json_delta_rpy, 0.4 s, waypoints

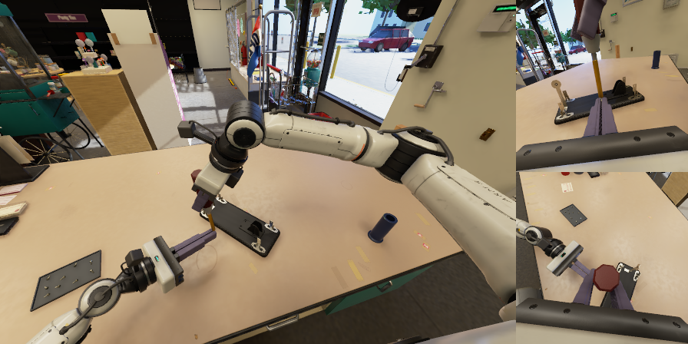R 477 48 224, 24 44 -86, 87 -49 0, 30. L 465 48 80, 50 -82 -26, -85 -52 0, 2. Base. Head -14 40. Camera 153 -21 568, 75 -19 -64, -25 -97 0

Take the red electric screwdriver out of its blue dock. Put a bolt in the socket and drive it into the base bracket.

{"right": {"position": {"x": 0.0, "y": -0.6, "z": -0.3}, "rotation": {"roll": -0.1, "pitch": -0.1, "yaw": 0.0}, "grip": 0.00}, "left": {"position": {"x": 1.5, "y": -1.2, "z": 9.7}, "rotation": {"roll": -0.6, "pitch": -0.4, "yaw": -0.1}, "grip": 0.04}}
